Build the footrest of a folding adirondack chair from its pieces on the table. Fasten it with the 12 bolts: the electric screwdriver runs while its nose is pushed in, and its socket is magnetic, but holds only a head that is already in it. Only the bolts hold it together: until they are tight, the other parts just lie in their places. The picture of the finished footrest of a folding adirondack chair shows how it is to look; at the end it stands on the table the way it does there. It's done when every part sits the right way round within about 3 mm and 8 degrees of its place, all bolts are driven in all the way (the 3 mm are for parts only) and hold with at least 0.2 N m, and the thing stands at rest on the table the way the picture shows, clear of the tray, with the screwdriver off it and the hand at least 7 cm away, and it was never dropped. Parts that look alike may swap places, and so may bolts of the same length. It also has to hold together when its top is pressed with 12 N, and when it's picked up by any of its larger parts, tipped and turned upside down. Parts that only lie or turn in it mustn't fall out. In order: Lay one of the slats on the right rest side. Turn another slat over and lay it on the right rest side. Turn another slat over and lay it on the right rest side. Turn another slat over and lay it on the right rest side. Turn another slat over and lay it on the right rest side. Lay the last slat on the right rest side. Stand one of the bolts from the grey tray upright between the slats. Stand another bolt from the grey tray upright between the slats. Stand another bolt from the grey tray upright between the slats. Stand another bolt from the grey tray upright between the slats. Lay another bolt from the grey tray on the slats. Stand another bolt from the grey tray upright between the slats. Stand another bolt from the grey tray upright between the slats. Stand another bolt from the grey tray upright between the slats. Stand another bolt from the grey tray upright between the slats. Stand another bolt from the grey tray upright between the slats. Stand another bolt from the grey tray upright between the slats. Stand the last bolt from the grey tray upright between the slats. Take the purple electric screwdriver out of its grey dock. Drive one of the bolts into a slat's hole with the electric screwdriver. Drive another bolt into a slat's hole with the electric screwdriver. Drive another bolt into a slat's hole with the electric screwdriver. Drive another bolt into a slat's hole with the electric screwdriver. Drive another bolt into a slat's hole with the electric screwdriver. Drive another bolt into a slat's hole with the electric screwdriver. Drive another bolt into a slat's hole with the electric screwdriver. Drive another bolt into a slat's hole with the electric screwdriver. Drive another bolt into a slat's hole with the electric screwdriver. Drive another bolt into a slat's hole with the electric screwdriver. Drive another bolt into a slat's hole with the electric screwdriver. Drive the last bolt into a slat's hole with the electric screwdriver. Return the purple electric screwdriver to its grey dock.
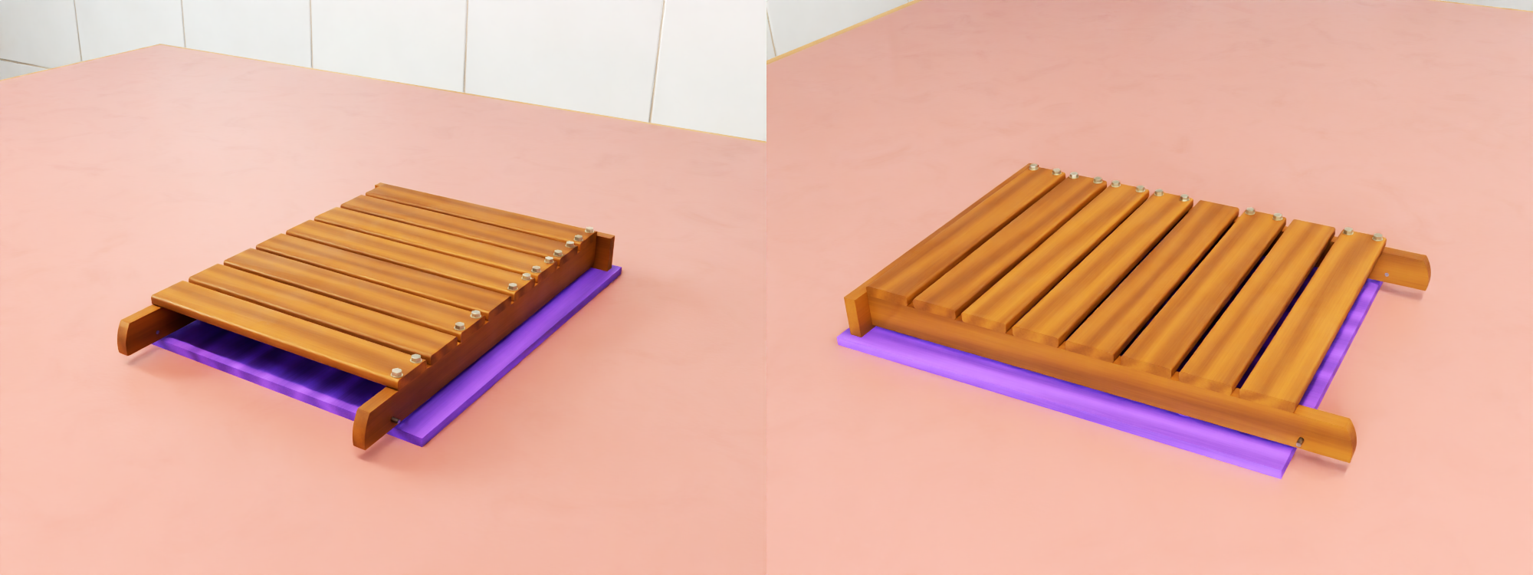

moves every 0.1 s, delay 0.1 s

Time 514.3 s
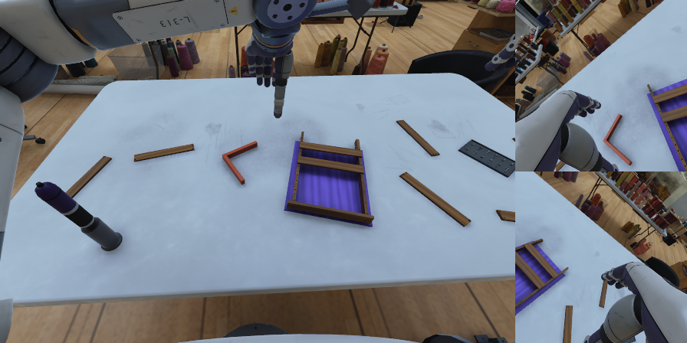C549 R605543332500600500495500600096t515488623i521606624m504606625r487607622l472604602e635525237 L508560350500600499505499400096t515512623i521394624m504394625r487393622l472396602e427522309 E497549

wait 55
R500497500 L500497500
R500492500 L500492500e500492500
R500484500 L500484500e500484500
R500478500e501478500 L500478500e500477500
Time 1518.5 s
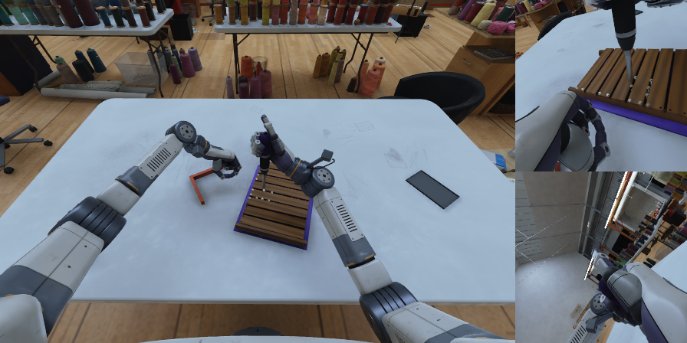C549 R491599355405474481486481597000t567596578i521536577m505536575r489534571l471545571e567633265 L475650368517594469413500451000t518459606i520448607m507455562r490457556l478458551e415603298 E500549

R500507499
R500506499
R500505499
R500504500
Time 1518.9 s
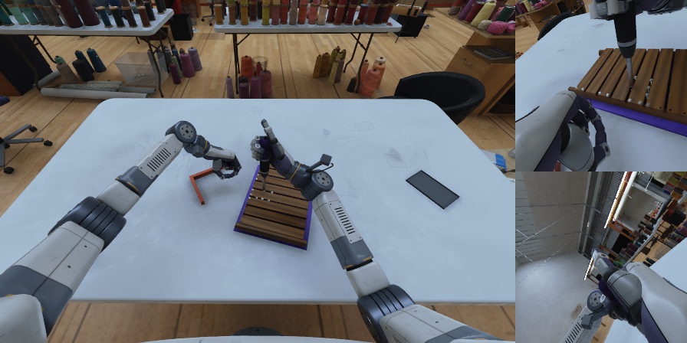C549 R491602355405473481486481597000t567596578i521536577m505536575r489534571l471545571e566633264 L475650368517594469413500451000t518459606i520448607m507455562r490457556l478458551e415603298 E500549

R500505500
R501506500
hold
hold
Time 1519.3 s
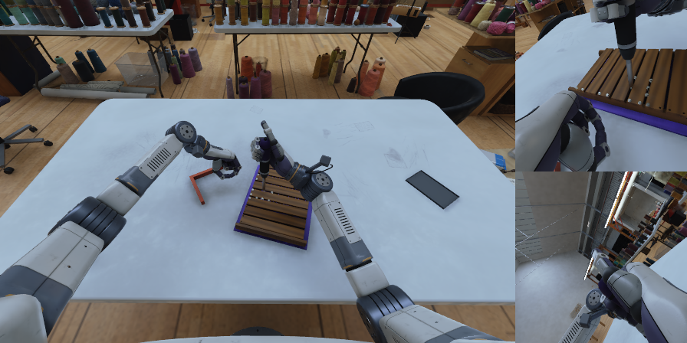C549 R491603355405474481486481597000t567596578i521536577m505536575r489534571l471545571e566633264 L475650368517594469413500451000t518459606i520448607m507455562r490457556l478458551e415603298 E500549

hold
R500501501
R500497501
R501493501
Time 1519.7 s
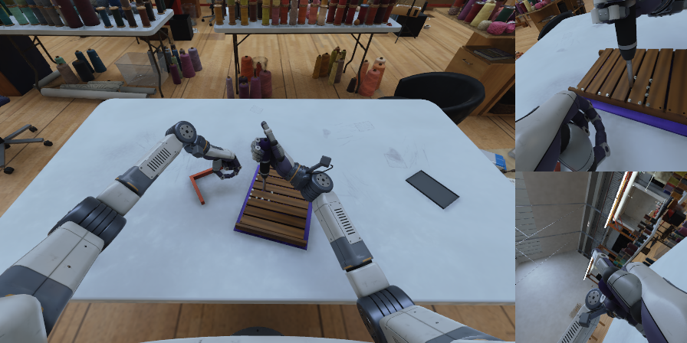C549 R491603355405474481486481597000t567596578i521536577m505536575r489534571l471545571e566633264 L475650368517594469413500451000t518459606i520448607m507455562r490457556l478458551e415603298 E500549

R500489500
R498485498e506498503
R495485495
R489490490
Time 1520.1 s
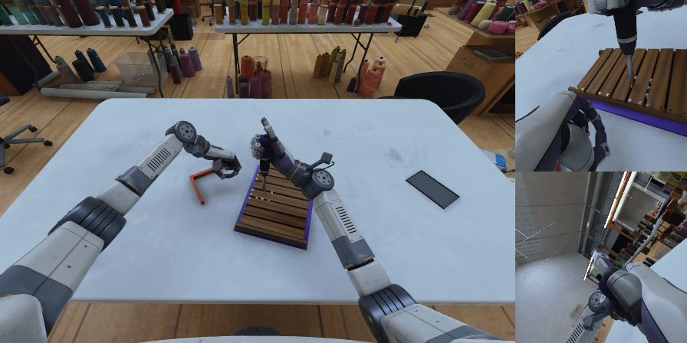C549 R491599355405474481486481597000t567596578i521536577m505536575r489534571l471545571e567633264 L475650368517594469413500451000t518459606i520448607m507455562r490457556l478458551e415603298 E500549

R484497485
R480500482
R480500482
R481500482
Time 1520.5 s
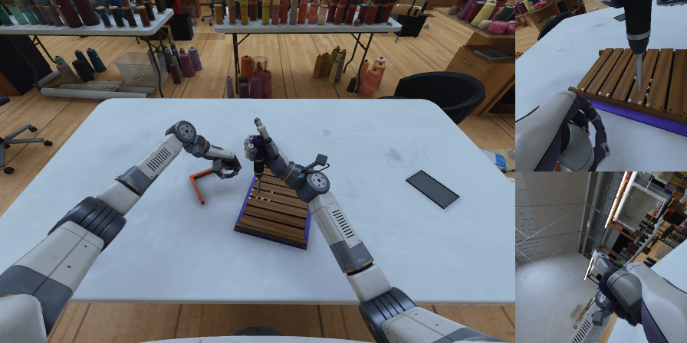C549 R486597350405474481486481597000t567596578i521536577m505536575r489534571l471545571e566634262 L475650368517594469413500451000t518459606i520448607m507455562r490457556l478458551e415603298 E500549

R485500484
R489500487
R492499491
R495500495
